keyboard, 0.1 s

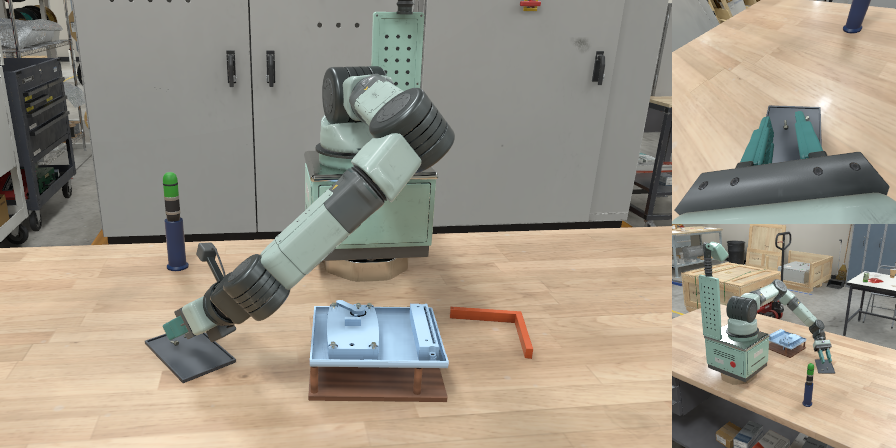R -254 524 905, -65 57 50, 61 -1 80, 32. Camera 573, 0 35 94, 100 -1 0

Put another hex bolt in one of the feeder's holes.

> a1 f1 z2
